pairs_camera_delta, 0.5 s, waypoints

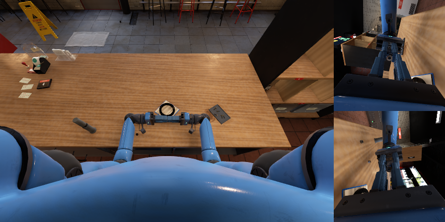R 15 53 771, -100 0 0, 0 -47 -88, 15. L -11 53 772, 100 1 0, 0 46 89, 26. Base. Head 0 62. Camera 846, 0 -47 -88

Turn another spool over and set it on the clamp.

R: position x=+22 y=-18 z=+34 rotation rx=-0.1 ry=+25.2 rz=-13.6 grip=-5 | L: position x=-84 y=-7 z=+23 rotation rx=+0.1 ry=-25.3 rz=+13.2 grip=+5 | base forward=+0 left=+0 turn_left=+0.0 | head pan=+0.1 tilt=+0.1
